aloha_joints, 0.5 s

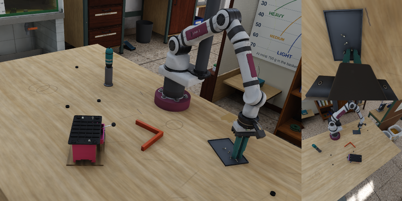R joints -77 49 94 -11 42 -169, 102 425 15, 0 0 -100, -82 57 0, 10. Camera 973 785 699, -63 -60 -49, -72 68 9
[-1.339, 0.853, 1.649, -0.199, 0.737, -2.955, 0.13]

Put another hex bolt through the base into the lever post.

[-1.337, 0.855, 1.650, -0.197, 0.734, -2.956, 0.00]
